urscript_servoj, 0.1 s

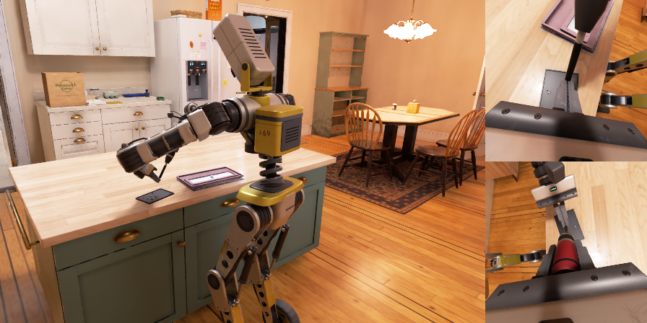R joints 71 19 -72 87 -93 69 -25, 468 66 207, -1 58 -82, 100 -5 -4, 35. L joints 51 49 -66 83 -73 62 -73, 467 168 82, 0 -67 -74, -100 0 0, 1. Torso joints 429. Base. Camera -730 1027 620, 60 -74 -30, -77 -63 2
servoj([1.2378, 0.3272, -1.2566, 1.5121, -1.6157, 1.1981, -0.4311]) # right
rq_move(174) # right
servoj([0.8835, 0.8621, -1.1591, 1.4490, -1.2691, 1.0842, -1.2816]) # left
rq_move(252) # left
set_torso([0.429])
set_base([0.000, 0.000, 0.0000])

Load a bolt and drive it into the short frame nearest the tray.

servoj([1.2383, 0.3276, -1.2548, 1.5168, -1.6222, 1.2001, -0.2460]) # right
rq_move(255) # right
servoj([0.8829, 0.8630, -1.1582, 1.4513, -1.2680, 1.0829, -1.2816]) # left
rq_move(255) # left
set_base([0.000, 0.000, -0.0003])
